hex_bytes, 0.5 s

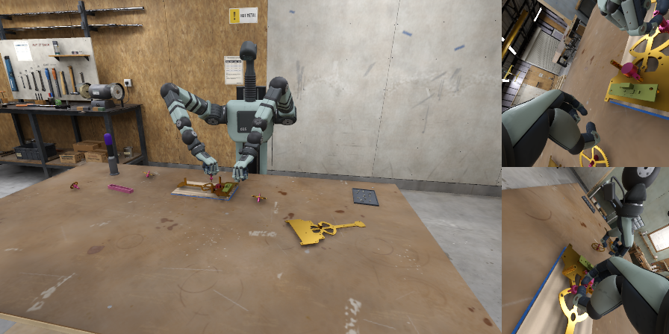R -185 466 1165, 2 100 -6, 88 -5 -47, 0, tips 15 31 90, 16 46 91, 5 37 56, -8 35 50. L -43 454 1065, 6 98 -21, 62 13 78, 8, tips 15 -25 91, 15 -54 92, 5 -36 62, -8 -34 55. Base. Camera 526, 0 34 94, 100 0 0

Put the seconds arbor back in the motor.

72DA1E829800800800FFF800800800800800800800800800800800800800800800800800800E51800800800800800800800800800800800800800800800
